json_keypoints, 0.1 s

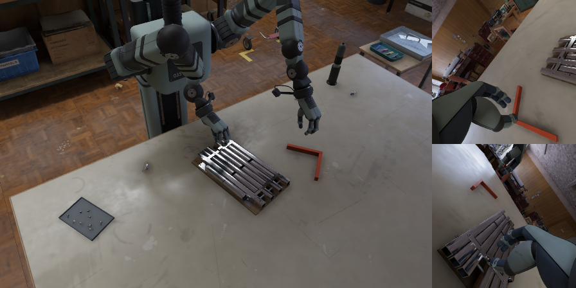R 371 -3 68, 17 0 -99, 95 26 17, 22, tips 12 22 104, 20 57 105, 6 56 106, -8 34 55. L 537 234 141, -1 0 -100, -100 -1 1, 22, tips 12 -22 104, 19 -56 106, 5 -57 105, -8 -34 55. Base. Camera 1088 -501 939, -58 39 -71, 55 84 1
{"right": {"points": [350.8, -2.6, 186.7, 351.7, -8.3, 65.1, 391.3, 2.5, 71.9], "thumb": [12.4, 22.1, 104.3], "index": [19.9, 56.6, 105.4], "middle": [5.7, 56.1, 105.6], "ring": [-8.0, 33.8, 55.1]}, "left": {"points": [537.6, 234.1, 261.3, 516.0, 233.5, 141.5, 557.5, 233.8, 141.2], "thumb": [12.4, -22.3, 104.5], "index": [19.4, -56.3, 105.8], "middle": [4.9, -56.5, 104.9], "ring": [-8.5, -33.7, 55.1]}, "base": [0.0, 0.0, 0.000]}

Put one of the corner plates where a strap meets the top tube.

{"right": {"points": [350.2, -3.0, 200.2, 351.1, -8.7, 78.6, 390.3, 2.1, 85.4], "thumb": [12.5, 22.0, 104.3], "index": [19.8, 56.7, 105.4], "middle": [5.6, 55.6, 105.6], "ring": [-8.0, 33.9, 54.8]}, "left": {"points": [537.8, 234.0, 261.4, 515.9, 233.5, 141.6, 558.0, 233.7, 141.2], "thumb": [12.2, -22.3, 104.5], "middle": [4.9, -56.6, 104.9], "ring": [-8.5, -33.7, 55.2]}}
